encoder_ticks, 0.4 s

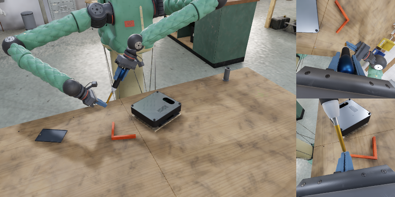R joints 49 79 -65 114 -61 57 -72, 616 -378 145, 1 70 -72, 100 0 1, 2. L joints 107 11 -109 107 -79 40 107, 616 -278 291, -1 -51 -86, 26 -83 49, 35. Torso joints 696. Camera 1693 -548 913, -76 31 -57, 39 92 -2
2606,2946,1305,3345,1351,2700,1226,2,3270,2170,809,3271,1153,2499,3270,35,696

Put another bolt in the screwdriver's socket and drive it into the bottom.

2604,2944,1303,3343,1351,2697,1222,0,3242,2177,832,3271,1124,2519,2967,0,701
